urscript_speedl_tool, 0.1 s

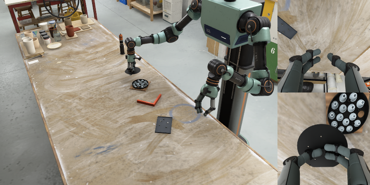R -111 1032 1803, 0 100 0, -32 0 -95, 4, tips 0 -12 130, 12 9 130, -12 10 130. L 273 852 1036, -27 93 -25, 61 -4 -79, 17, tips 0 18 146, 12 -16 146, -12 -16 146. Base. Camera 1108, -3 57 82, 100 6 0

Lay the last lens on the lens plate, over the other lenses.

speedl(in_tool([0.006, 0.006, -0.005, 0.00, 0.00, 0.00]), a=5) # right
rq_move(255) # right
set_thumb([0.000, 0.000, 0.000]) # right
set_index([0.000, 0.000, 0.000]) # right
set_middle([0.000, 0.000, 0.000]) # right
speedl(in_tool([0.001, 0.008, 0.001, 0.00, 0.00, 0.00]), a=5) # left
rq_move(220) # left
set_thumb([0.000, 0.000, 0.000]) # left
set_index([0.000, 0.000, 0.000]) # left
set_middle([0.000, 0.000, 0.000]) # left
set_base([0.005, 0.168, -0.01])
